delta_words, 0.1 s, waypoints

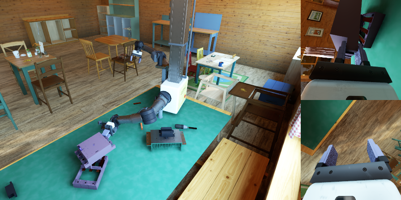R -159 644 1832, -25 90 -36, -91 -34 -22, 82. L -321 899 958, -32 9 -94, 2 100 9, 26. Base. Camera 1024, 0 53 85, 100 0 0

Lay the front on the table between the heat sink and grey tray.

R right 0 tipaway 0 L left 1 up 23 near 1 tipnear 1 cw 2 close 26 B500500500
